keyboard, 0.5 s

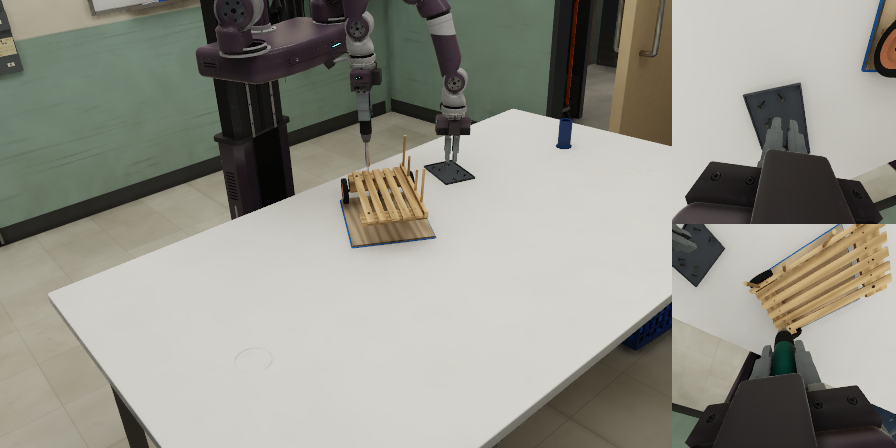R 35 533 1608, 1 100 1, -21 1 -98, 31. L 280 732 1748, -6 100 -6, -100 -6 6, 10. Base. Camera 794, -4 47 88, 100 8 0

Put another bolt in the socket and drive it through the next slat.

R> x10 L> d17 f24 w5 i2 e13 l3
